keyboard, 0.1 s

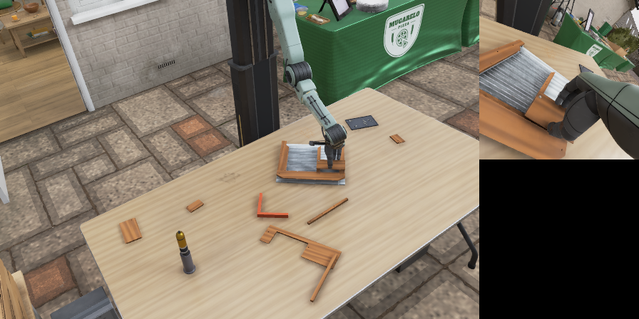R 295 1257 1499, 0 100 -3, 21 3 98, 46, tips 19 22 148, 27 85 150, 5 89 150, -16 82 145. Base. Camera 1331, -6 63 78, 100 10 0

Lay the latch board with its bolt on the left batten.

> f1 x15
